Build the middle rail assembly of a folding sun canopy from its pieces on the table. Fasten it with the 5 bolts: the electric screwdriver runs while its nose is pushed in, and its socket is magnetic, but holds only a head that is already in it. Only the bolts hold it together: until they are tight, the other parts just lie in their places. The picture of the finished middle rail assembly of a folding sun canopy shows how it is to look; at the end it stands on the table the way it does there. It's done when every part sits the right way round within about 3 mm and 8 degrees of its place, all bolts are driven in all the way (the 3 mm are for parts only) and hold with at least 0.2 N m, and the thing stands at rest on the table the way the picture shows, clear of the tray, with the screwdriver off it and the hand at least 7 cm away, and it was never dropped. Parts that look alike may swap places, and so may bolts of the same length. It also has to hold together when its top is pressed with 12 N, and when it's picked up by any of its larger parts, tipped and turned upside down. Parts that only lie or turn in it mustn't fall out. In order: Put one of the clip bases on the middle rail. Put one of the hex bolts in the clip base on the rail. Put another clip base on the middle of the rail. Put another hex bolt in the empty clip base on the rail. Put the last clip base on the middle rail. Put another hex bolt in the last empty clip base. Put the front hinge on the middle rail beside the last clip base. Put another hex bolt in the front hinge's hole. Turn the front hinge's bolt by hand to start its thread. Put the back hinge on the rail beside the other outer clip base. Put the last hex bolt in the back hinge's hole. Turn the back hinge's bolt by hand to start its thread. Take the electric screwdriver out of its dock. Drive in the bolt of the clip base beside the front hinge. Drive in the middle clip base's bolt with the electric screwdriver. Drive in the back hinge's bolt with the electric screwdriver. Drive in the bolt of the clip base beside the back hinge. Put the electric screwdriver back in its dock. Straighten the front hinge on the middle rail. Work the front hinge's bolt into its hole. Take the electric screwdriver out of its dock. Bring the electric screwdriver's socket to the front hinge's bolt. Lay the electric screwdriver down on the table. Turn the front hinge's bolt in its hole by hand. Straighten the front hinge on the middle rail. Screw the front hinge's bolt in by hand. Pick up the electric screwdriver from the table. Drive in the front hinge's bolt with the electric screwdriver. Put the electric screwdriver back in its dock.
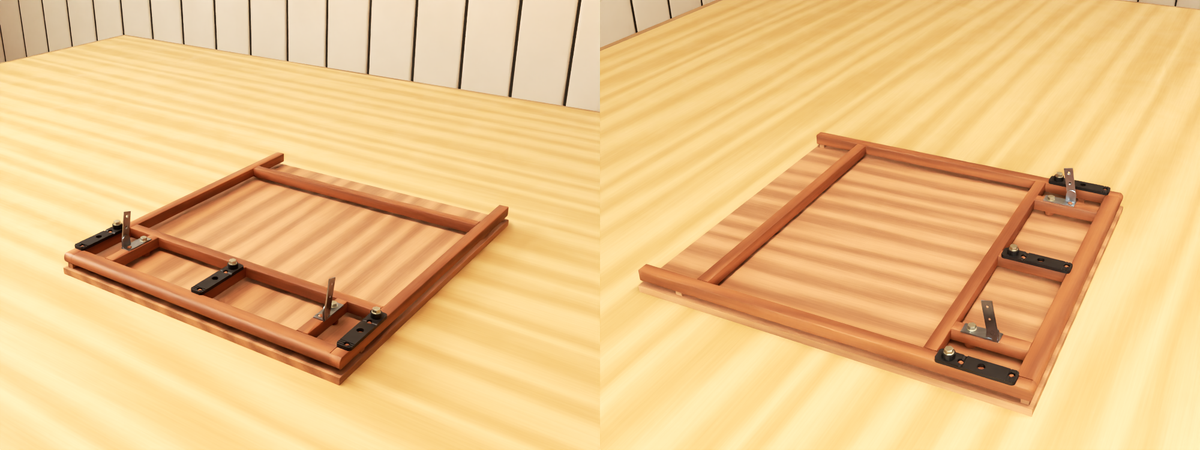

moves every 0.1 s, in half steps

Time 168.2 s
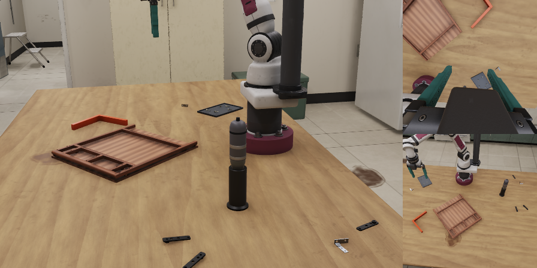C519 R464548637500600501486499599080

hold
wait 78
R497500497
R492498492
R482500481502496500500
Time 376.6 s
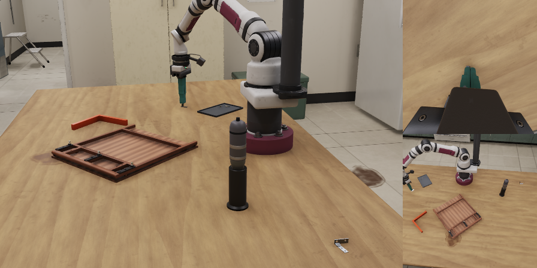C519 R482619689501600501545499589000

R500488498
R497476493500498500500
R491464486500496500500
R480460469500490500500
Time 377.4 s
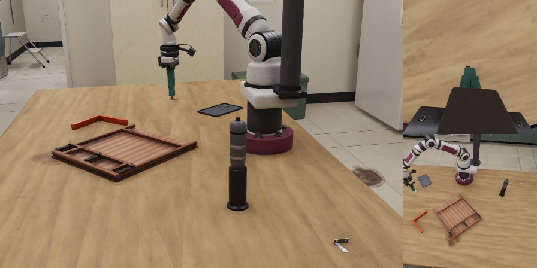C519 R472608672501600502528498596000

R444484405498470500500
R444486403498470500500
R444486403498470500500
R442486403498470502500
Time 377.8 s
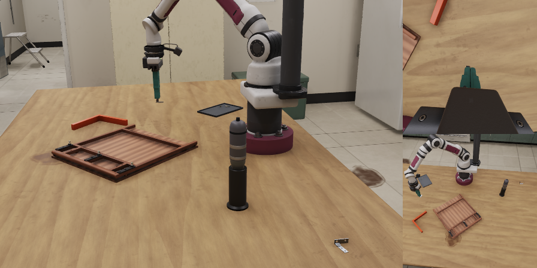C519 R460605652501600502507498600000

R442488405498470502500
R440490404498470500500
R440492404498470500500
R443494401498472502500
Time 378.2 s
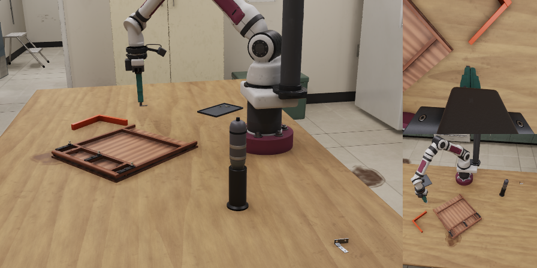C519 R448603633501600502486498599000

R445496399498472502500
R444496403498470502500
R440498404498470502500
R441502407498470502500
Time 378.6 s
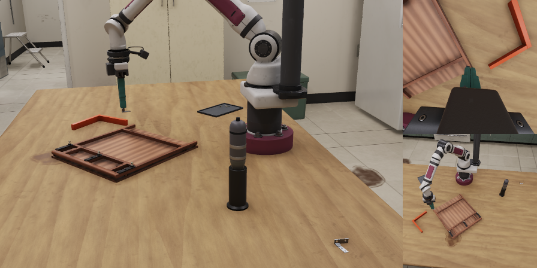C519 R436602613500600502466498594000

R443504407500470502500
R443504407500470502500
R443502407498470502500
R442504405498470502500
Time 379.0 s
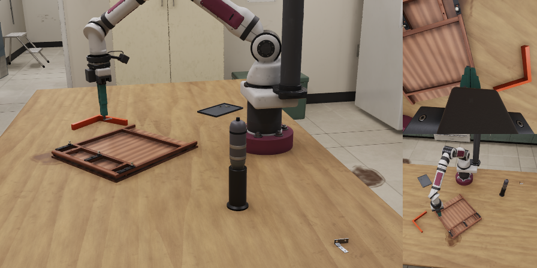C519 R425603594500600502447498585000

R442508403500470502500
R442512403500470502500
R442512405498472502500
R446514414498474502500
